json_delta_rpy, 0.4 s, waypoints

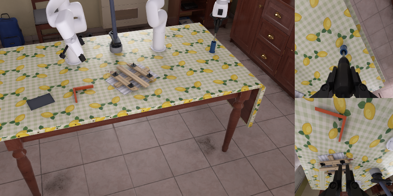R 399 -301 991, -8 31 -95, -97 -25 0, 8. L 230 723 1015, -4 3 -100, 50 87 0, 31. Camera 1942 -414 1961, -72 25 -65, 31 95 3

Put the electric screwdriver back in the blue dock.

{"right": {"position": {"x": -0.1, "y": 0.0, "z": 0.1}, "grip": 0.10}, "left": {"position": {"x": 0.3, "y": 0.0, "z": -60.4}, "rotation": {"roll": 0.0, "pitch": -0.2, "yaw": -0.1}, "grip": 0.00}}
